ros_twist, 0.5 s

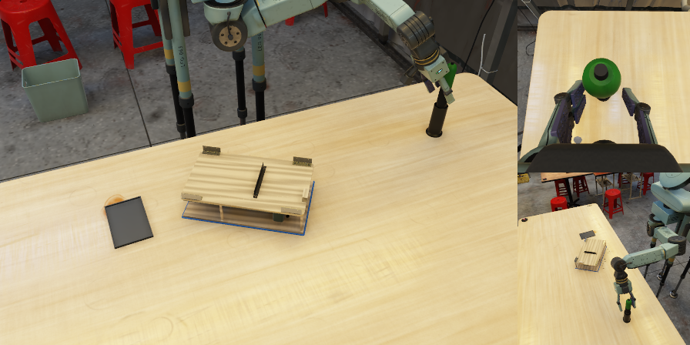R 674 479 912, -1 52 -85, 100 1 0, 62. Base. Camera 1618 -373 1713, -70 23 -68, 34 94 -3

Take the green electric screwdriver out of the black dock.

twist: {linear: {x: -0.002, y: 0.021, z: -0.004}, angular: {x: 0.00, y: 0.00, z: 0.00}}
gripper: {position: 0.062}
cmd_vel: {linear: {x: 0.000, y: 0.000}, angular: {z: 0.000}}
